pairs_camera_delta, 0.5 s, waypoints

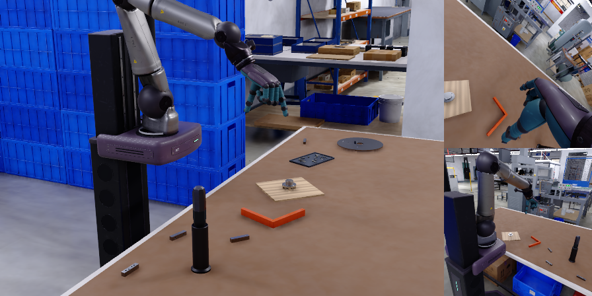R 124 -105 1656, 1 96 29, 89 12 -43, 72, tips 15 -12 123, 15 105 124, 6 43 74, -10 40 66, -22 39 60. Base. Camera 682, -1 -96 -29

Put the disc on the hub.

position x=+0 y=+0 z=+0 rotation rx=-0.1 ry=+0.0 rz=+0.0 grip=+1 thumb thumb_x=+0 thumb_y=+0 thumb_z=+0 index index_x=+0 index_y=+0 index_z=+1 middle middle_x=+0 middle_y=+0 middle_z=+0 ring ring_x=+0 ring_y=+0 ring_z=+0 little little_x=+0 little_y=+0 little_z=+0 | base forward=+6 left=+115 turn_left=+0.1
